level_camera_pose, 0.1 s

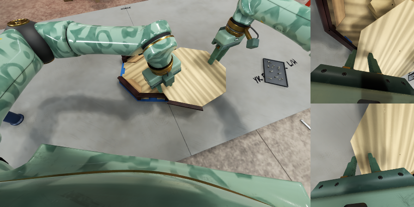R 249 410 398, -15 98 -10, -84 -18 -51, 35. L 35 409 267, 15 98 9, 84 -18 52, 34. Base. Camera 490, 0 90 43, 100 0 0
R562602349485598490416482449035 L509602317515598509584482552034 B500500500

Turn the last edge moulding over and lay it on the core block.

R561602348484598491413481454034 L507602319516598509586482547034
